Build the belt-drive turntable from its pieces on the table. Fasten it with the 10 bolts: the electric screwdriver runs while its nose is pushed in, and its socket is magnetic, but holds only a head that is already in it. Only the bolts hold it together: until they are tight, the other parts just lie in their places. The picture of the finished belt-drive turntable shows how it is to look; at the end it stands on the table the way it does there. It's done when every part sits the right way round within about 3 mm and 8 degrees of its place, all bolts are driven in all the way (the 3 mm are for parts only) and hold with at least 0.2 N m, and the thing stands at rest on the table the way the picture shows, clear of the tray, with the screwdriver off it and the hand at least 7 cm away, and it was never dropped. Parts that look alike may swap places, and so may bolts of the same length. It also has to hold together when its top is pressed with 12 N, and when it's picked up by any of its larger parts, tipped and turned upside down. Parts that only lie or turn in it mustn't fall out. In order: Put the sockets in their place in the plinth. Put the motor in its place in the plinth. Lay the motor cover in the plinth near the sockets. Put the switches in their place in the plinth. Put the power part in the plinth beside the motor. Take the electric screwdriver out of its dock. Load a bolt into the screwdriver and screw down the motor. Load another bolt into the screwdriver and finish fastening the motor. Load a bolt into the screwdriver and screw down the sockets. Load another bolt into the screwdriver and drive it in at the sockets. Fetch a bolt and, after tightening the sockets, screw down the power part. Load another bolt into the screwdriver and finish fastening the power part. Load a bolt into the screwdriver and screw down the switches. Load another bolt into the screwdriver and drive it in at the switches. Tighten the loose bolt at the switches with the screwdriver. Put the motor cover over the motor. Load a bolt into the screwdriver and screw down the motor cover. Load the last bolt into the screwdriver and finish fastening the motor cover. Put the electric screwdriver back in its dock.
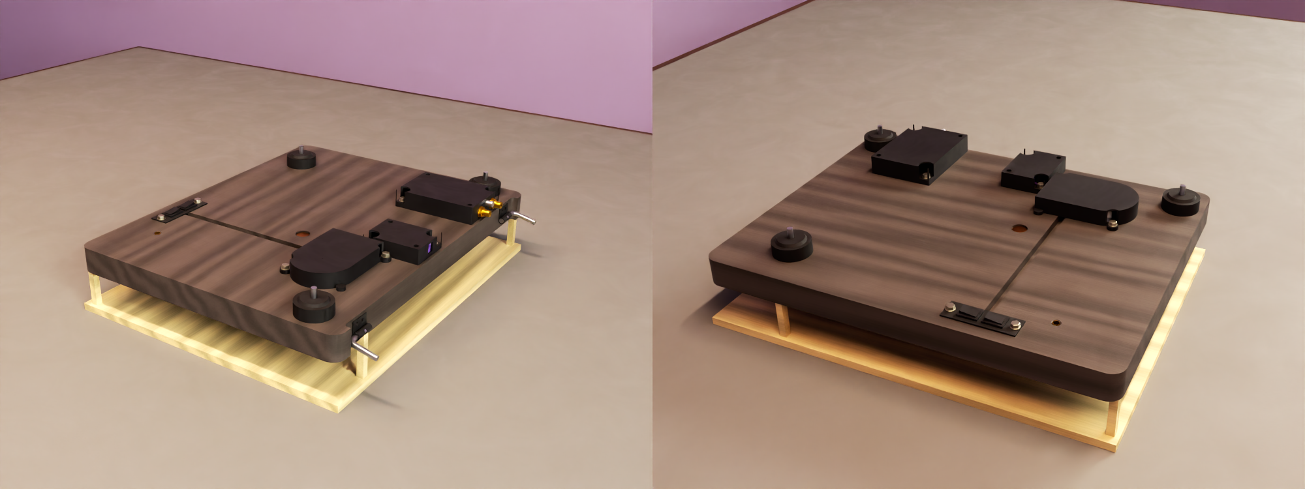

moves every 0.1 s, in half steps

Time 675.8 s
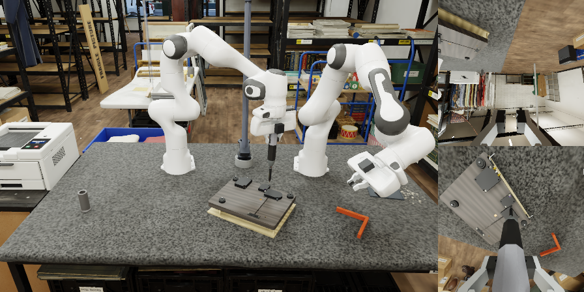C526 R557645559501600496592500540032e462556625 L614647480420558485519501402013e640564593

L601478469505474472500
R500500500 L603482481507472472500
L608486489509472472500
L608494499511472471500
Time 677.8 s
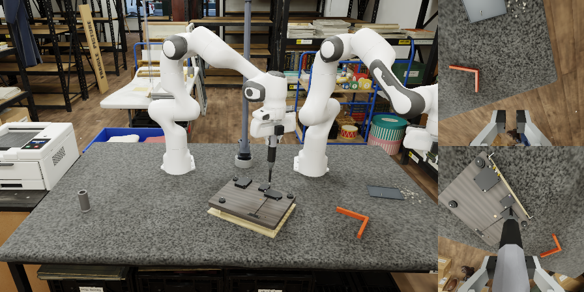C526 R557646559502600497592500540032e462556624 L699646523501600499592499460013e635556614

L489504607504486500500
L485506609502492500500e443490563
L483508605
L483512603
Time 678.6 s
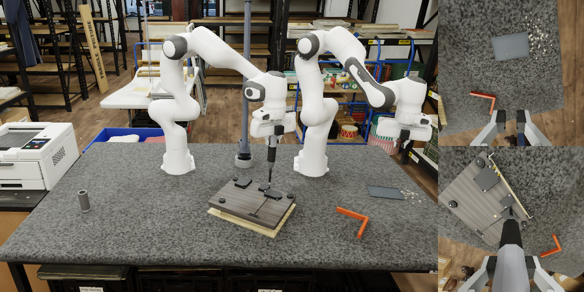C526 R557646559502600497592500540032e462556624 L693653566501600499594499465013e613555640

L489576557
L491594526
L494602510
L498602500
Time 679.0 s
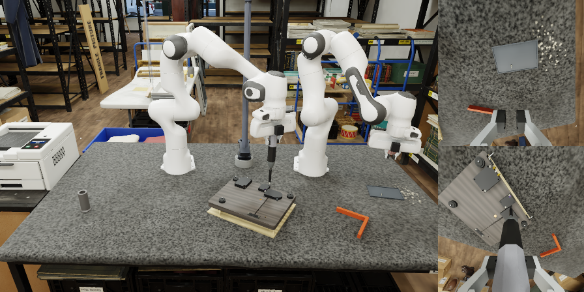C526 R557646559502600496592500540032e462556624 L692672571500600500594500465013e617555637

L500606498
L502608498
L504610498
L504606498
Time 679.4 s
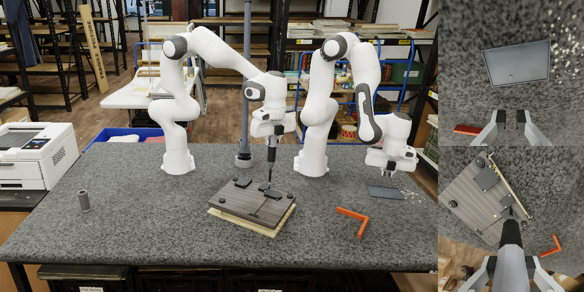C526 R557646559502600496592500540032e462556624 L693695571500600500594500465013e635555621

L502596498
L500578498
L500560500
L500538500e539522474
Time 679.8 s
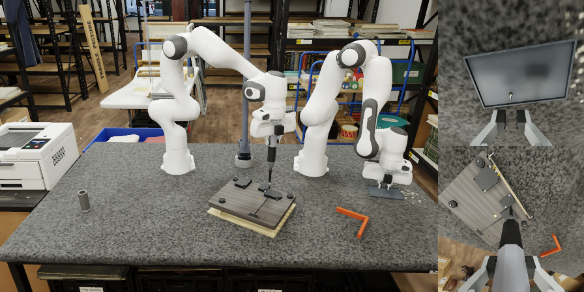C526 R557646559502600496592500540032e462556624 L693710571500600500594500465013e650561607

L500518500
hold
hold
hold
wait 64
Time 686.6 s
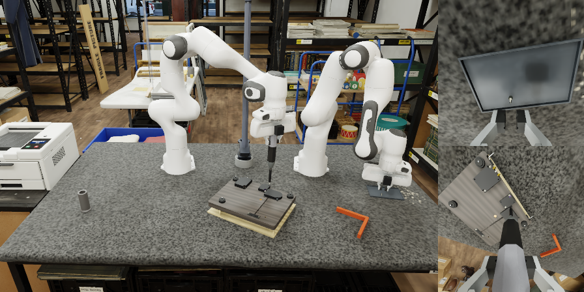C526 R557646559502600496592500540032e462556624 L693711571500600500594500465013e653563605

R500502498 L500504500500500500503
R502512496 L500516498500502500500
R504520496 L500524498
R502518498 L498524500500502500495
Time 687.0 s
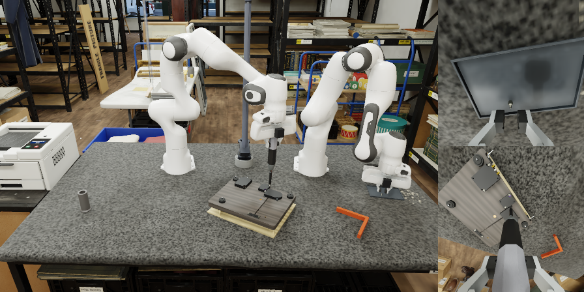C526 R558649558502600496592500540032e462557622 L693714570500600500593500464016e655565603

R500516500 L500518502
R502512500 L498516504
R502512500 L500512502
R500508500
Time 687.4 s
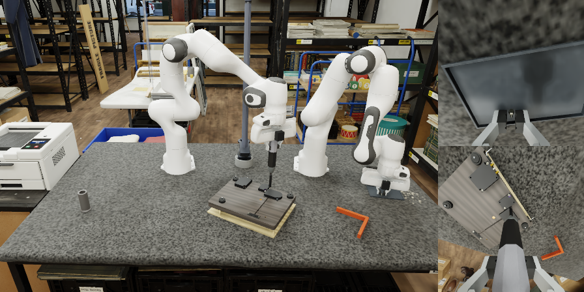C526 R558652558502600496592500540032e462557619 L692717571500600500593500464010e658567601

R498506502 L502502500
R500502502 L502502500
R500502500 L500504502
R500502500 L500504500
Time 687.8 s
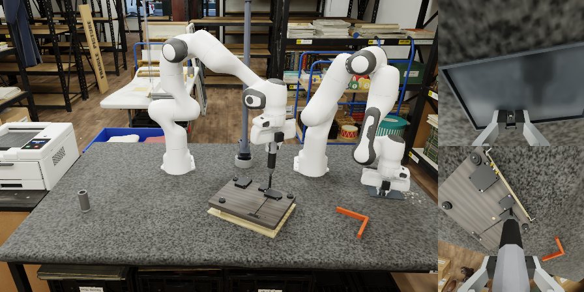C526 R558653558502600496592500540032e462557619 L693718571500600500593500464010e659567600

R500502500
hold
hold
L500500500500500500497
hold
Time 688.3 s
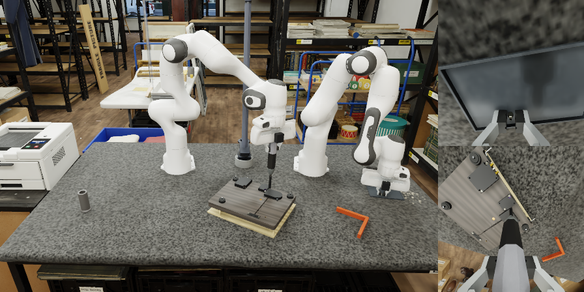C526 R558654558502600497592500540032e462557618 L693718571500600500593500464010e659568600

R502498500
hold
L500500500500500500497
hold
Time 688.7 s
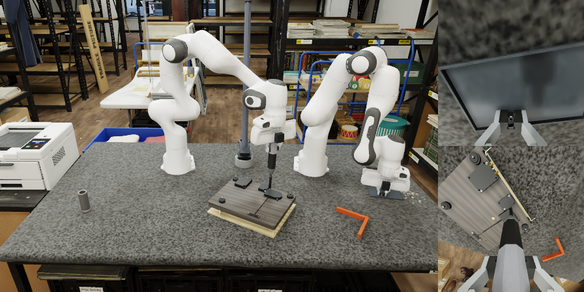C526 R558654558502600496592500540032e462558618 L693718571500600500593500464006e659568600

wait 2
R500500500
R500502500 L500496500
R500504500 L498490502500498500500
L500488506
L502490510
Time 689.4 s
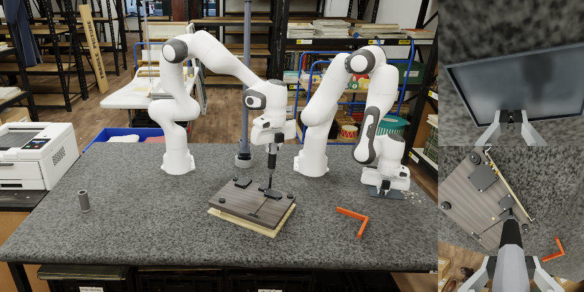C526 R558654558501600497592500540032e462558618 L693717571500600500594499465006e658566601

L505498512
L502506510
L500510506
L500510500500498500507
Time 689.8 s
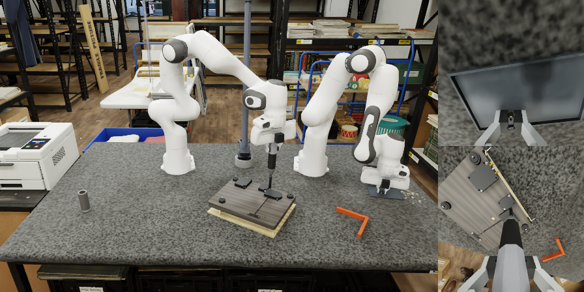C526 R558654558501600497592500540032e462558618 L693717573500600500594500465006e659567602

hold
L500502500500500500500
hold
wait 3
L500498498
